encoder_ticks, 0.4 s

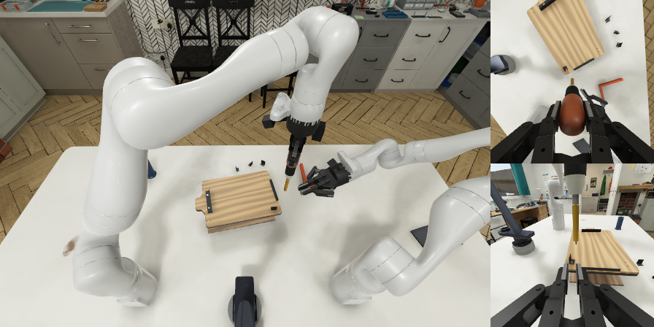R joints -57 66 -50 113 -18 62 131, 340 -217 924, -29 92 -25, 96 29 -3, 12. L joints 63 33 5 52 -3 95 -131, 326 -139 1118, 0 1 -100, 95 -31 0, 34. Camera -84 -1 1581, 63 -1 -77, -1 -100 0
1396,2803,1484,3334,1842,2751,3541,12,2763,2420,2107,2645,2019,3133,562,34

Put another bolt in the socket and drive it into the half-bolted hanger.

1267,2678,1556,3362,1886,2773,3503,12,2739,2369,2058,2777,2046,3048,772,0
